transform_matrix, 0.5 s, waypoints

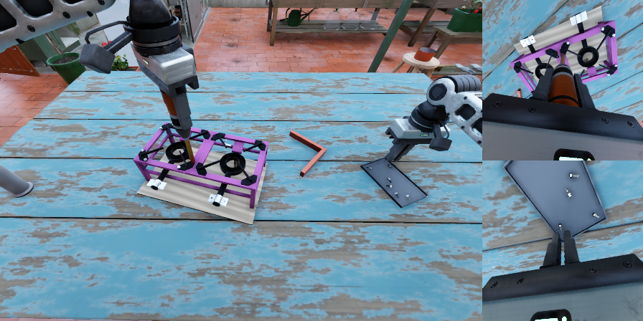R 491 -445 39, 0 -1 -100, 0 100 -1, 7. L 417 115 239, 0 0 -100, 77 64 0, 34. Base. Head 0 50. Camera 117 0 467, 64 0 -76, 0 -100 0
right matrix: -1.000 -0.001 -0.003 0.491 -0.001 1.000 -0.008 -0.445 0.003 -0.008 -1.000 0.039; gripper: 0.007
left matrix: -0.643 0.766 0.005 0.417 0.766 0.643 -0.002 0.115 -0.005 0.002 -1.000 0.239; gripper: 0.034
base: 0.000 0.000 0.000
head: -0.001 0.871

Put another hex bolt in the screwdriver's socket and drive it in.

right matrix: -1.000 -0.001 -0.003 0.492 -0.001 1.000 -0.008 -0.445 0.003 -0.008 -1.000 0.039; gripper: 0.009
left matrix: -0.637 0.771 0.003 0.417 0.771 0.637 -0.003 0.115 -0.004 0.000 -1.000 0.236; gripper: 0.024
